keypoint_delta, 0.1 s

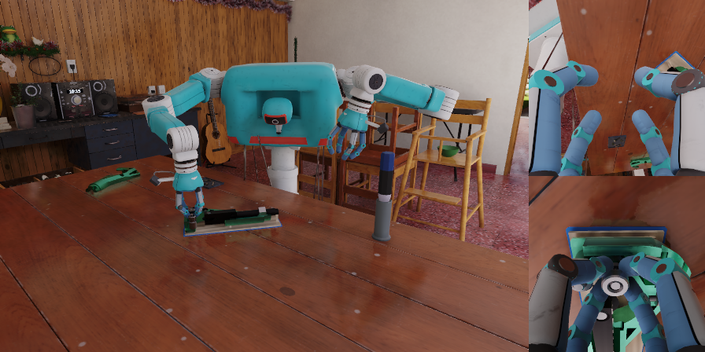R -217 407 958, 3 100 2, 57 -3 82, 13, tips 0 -14 122, 12 0 123, 0 13 122, -14 0 123. L 219 257 1023, -28 96 6, 7 9 -99, 45, tips 0 29 124, 30 0 123, 0 -30 123, -29 0 123. Base. Camera 1216, -1 30 95, 100 2 0

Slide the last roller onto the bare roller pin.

R500504500507499511493499490t500507497i492499496m498489494r511499495 L500500500501501495500500504t500499500i500500500m500500500r500500500 B500500500
